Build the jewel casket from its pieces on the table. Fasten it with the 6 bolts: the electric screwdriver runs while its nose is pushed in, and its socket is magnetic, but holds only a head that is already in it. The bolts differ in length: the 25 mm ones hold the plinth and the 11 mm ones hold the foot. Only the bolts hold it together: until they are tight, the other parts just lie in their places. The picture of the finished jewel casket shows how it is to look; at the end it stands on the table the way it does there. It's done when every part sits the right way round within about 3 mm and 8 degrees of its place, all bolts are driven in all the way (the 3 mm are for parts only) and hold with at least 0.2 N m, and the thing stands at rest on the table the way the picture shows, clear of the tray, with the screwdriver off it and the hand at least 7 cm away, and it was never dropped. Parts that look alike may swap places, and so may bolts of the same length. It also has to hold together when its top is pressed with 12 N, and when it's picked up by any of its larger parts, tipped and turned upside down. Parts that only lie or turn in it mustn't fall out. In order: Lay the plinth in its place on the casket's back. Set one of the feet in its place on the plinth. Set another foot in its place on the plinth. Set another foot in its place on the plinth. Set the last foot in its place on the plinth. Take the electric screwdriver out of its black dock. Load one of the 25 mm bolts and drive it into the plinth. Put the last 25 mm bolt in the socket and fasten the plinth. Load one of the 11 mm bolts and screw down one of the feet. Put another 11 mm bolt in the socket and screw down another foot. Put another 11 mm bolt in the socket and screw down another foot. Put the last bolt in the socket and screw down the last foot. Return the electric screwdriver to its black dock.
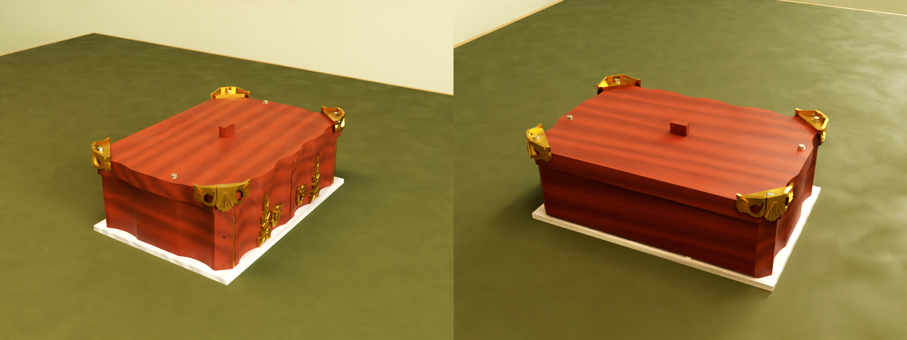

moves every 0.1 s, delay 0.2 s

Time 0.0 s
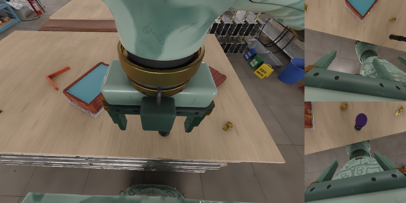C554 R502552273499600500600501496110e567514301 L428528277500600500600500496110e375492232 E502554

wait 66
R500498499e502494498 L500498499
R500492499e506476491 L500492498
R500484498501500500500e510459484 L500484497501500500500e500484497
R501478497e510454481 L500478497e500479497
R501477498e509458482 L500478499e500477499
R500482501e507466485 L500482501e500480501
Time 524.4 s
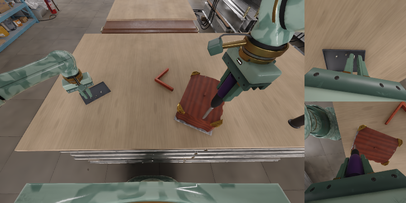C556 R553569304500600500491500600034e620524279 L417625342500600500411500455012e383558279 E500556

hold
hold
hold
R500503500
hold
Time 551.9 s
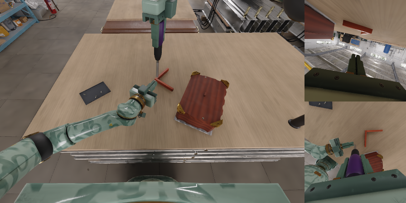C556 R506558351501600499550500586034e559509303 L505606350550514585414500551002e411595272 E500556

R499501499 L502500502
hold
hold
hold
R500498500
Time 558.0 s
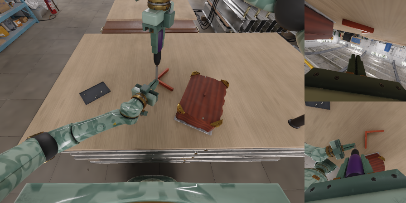C556 R505563352500600500551500586034e560513305 L506606352551509586414500551003e414597271 E500556

L501498499
R499500498
R499498498
R500497499
R500497499
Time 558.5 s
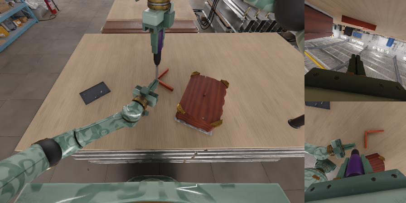C556 R505563351501600499551500586034e559512304 L506606353551500586414499551002e416600268 E500556

hold
hold
hold
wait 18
L500500499500500500518
hold
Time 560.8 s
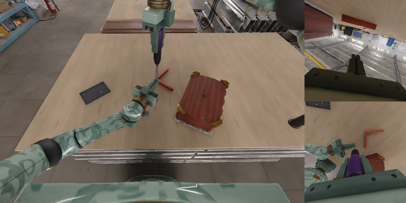C556 R505563351501600499551500586034e560512304 L506606353551499586414499551002e416600268 E500556

hold
L500499500
hold
hold
hold
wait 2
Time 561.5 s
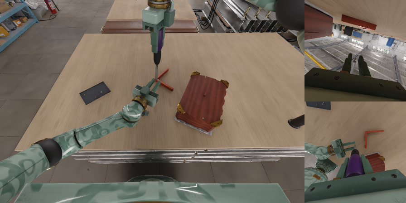C556 R505563351500600499551501586034e560512304 L506606353551500586414499551020e416600268 E500556

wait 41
R505497501 L497501494499500499494
R516495505501501500500 L491504484498500498500
R527494509501502500500 L486505480492499494500
R535492512500502500500 L484502484482498486500
R539492514500503500500 L482498491474497480500
R540494514500503500500 L481493499472495478500e482489504
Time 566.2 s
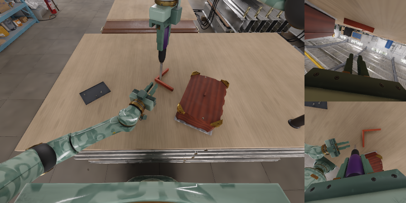C556 R512561354500600500553500585034e564512304 L503607347550503586414506550014e412601264 E500556

R541495514500503500500 L480489505471494478503
R541495514500503500500 L478490507471492478500
R541494514500503499500 L477493507472490479495
R542494515500503499500 L475498508472488480500
R541496515500502500500 L473501508472486480500
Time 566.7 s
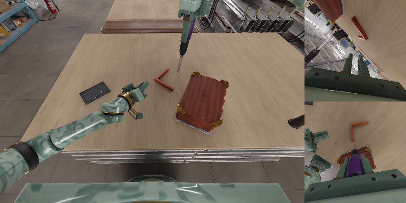C556 R534559362500600499557501582034e575513303 L491604347548528583425562523017e402595264 E500556

R535499513500502500500 L474503506473485481500
R526501510501502500500 L474503505473483482500
R514504505 L474503505474481482500
R506506502 L474503506475480483500
R501505500 L474502506475479484500
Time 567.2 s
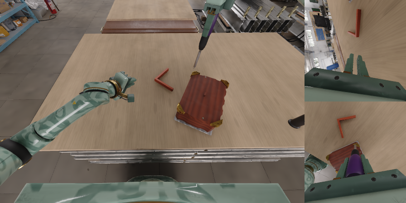C556 R554558370500600499561501580034e579515303 L477605351541553574455583466012e398591266 E500556

R499502499500501500500 L474501506475477485500
R499501499 L473502506476476486500
L472503506477475488500
L472503505477473489500
L474502505478472490500
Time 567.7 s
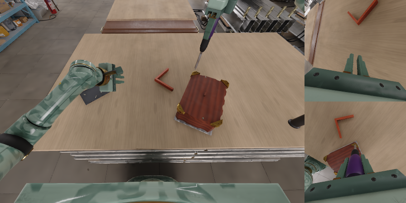C556 R556561370500600500562500579034e581517303 L460607355532576557510558419012e398587272 E500556

L474501505479471491500
L474501504480470492500
L473501503480469494500
L473503503481469495500
L475508503482468497500
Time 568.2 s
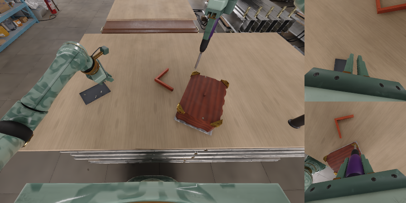C556 R556561370500600500561500579034e580517303 L447608358522589539558521421012e399582278 E500556

L477514502483467499500
L477517502485467501500
L478518502486467502500
L482519502487468503500
L488519501489473503500
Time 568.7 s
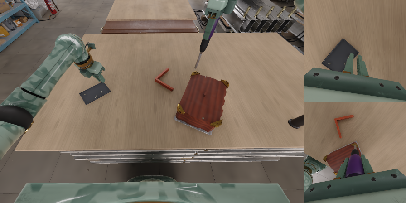C556 R556561370500600500561500579034e580517303 L432615360507599514596497474012e402574286 E500556

R500499499 L493516500493483502500
L497512500497491502500
L499507499499495501500
L500504499500497501500
L499503499
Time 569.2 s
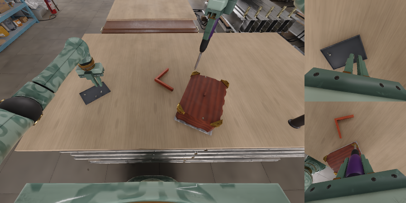C556 R556561370500600500561500579034e581517303 L427624360501600501600499510012e407573290 E500556

L499501499500499500500
hold
L500499499500500500500
hold
hold
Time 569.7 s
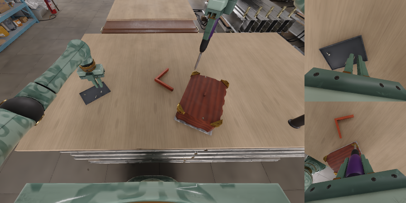C556 R556561370500600500561500579034e581517303 L427626360500600500599500513012e407574290 E500556

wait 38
R501500499
R501502498
R502503497
R503503497
R503503497
R501503497
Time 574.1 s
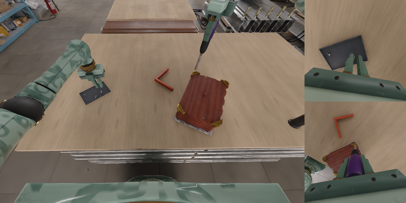C556 R557563370500600500561500579034e582518303 L427626360500600500599500513012e407574290 E500556

R500504498
R500503499e500499500
R501502500
R500500499
R500500498
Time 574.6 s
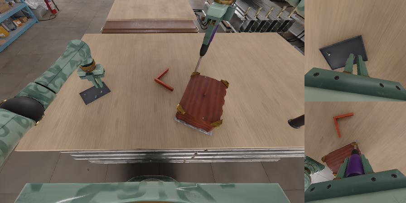C556 R557566369500600500561501579034e584519302 L427626360500600500599500513012e407574290 E500556

hold
R500499499
hold
R500499499
R499499499
R499499499
hold
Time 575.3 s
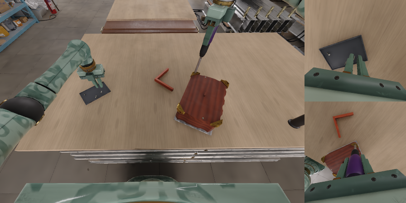C556 R557567369500600500561500579034e584519302 L427626360500600500599500513012e407574290 E500556

R500499499
R500500499
R500500499
hold
hold
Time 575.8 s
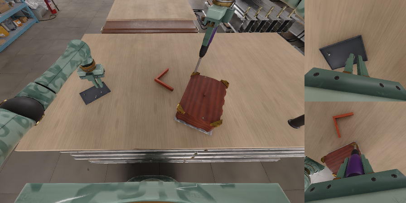C556 R557567369500600500561500579034e584519302 L427626360500600500599500513012e407574290 E500556

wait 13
R500499499
R500501499
R500503499
R500504499
R500505499
hold
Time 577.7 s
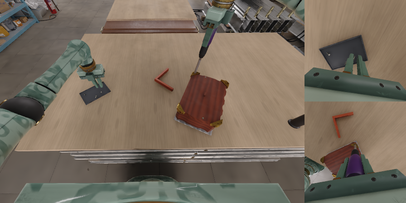C556 R557568369500600500561500579034e584520303 L427626360500600500599500513012e407574290 E500556

hold
hold
R500504499
hold
hold
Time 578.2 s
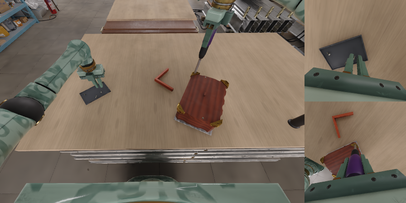C556 R557569369500600500562500579034e585520303 L427626360500600500599500513012e408574290 E500556

hold
hold
hold
R500504500
hold
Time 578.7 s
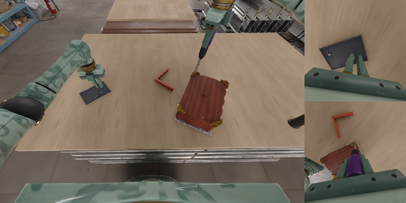C556 R557569369500600500561500579034e585520303 L427626360500600500599500513012e408574290 E500556

hold
hold
R500504499
hold
hold
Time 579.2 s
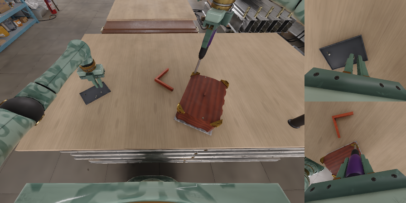C556 R557569369500600500561500579034e585521303 L427626360500600500599500513012e408574290 E500556

hold
hold
hold
R500504499
hold
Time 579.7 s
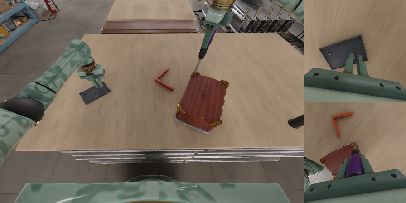C556 R557569369500600500561500579034e585521303 L427626360500600500599500513012e407574290 E500556

R500504500
hold
hold
R500504499
hold
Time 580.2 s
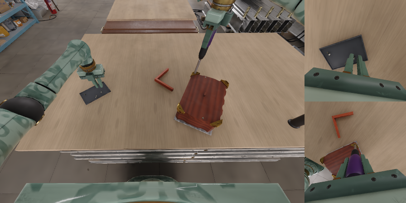C556 R557570369500600500561500579034e585521303 L427626360500600500599500513012e407574290 E500556

hold
hold
hold
R499505499
hold
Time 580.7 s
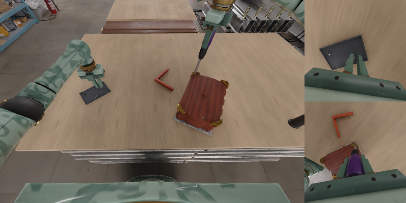C556 R557570369500600500561500579034e585521303 L427626360500600500599500513012e408574290 E500556

R500504500
hold
hold
hold
hold
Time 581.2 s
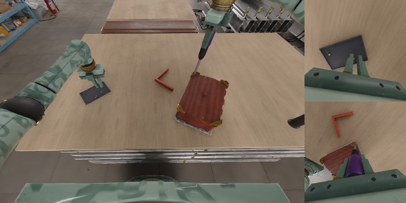C556 R557570369500600500561500579034e585521303 L427626360500600500599500513012e407574290 E500556

R500505499
hold
hold
hold
hold
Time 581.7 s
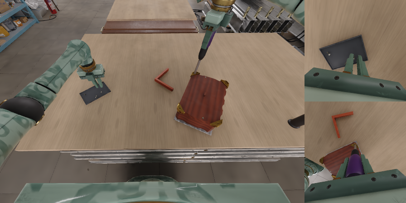C556 R557570369500600500561500579034e585521303 L427626360500600500599500513012e408574290 E500556

hold
hold
hold
hold
hold
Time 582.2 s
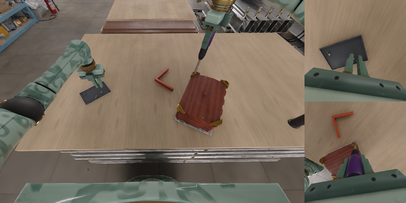C556 R557570369500600500561500579034e585521303 L427626360500600500599500513012e408574290 E500556

hold
hold
hold
hold
Re499540506
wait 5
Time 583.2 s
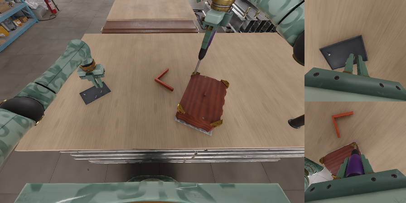C556 R557570369500600500561500579034e585530304 L427626360500600500599500513012e407574290 E500556

hold
hold
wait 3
R500503500
R500502500
R500501500
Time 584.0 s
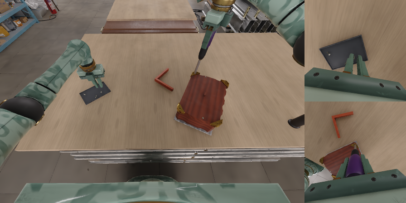C556 R557570369500600500561500579034e585530304 L427626360500600500599500513012e407574290 E500556

R500499500
R500499499
R500498499
R500497499
R499495499
